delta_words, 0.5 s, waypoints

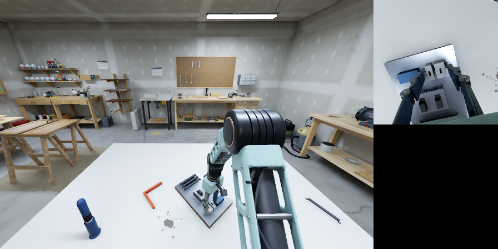R 130 648 467, 0 100 -1, -78 -1 -63, 62. Base. Camera 720, 0 37 93, 100 0 0

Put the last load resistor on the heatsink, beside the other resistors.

R right 32 up 15 near 6 tipnear 1 ccw 10 tipleft 5 open 67 B500500500
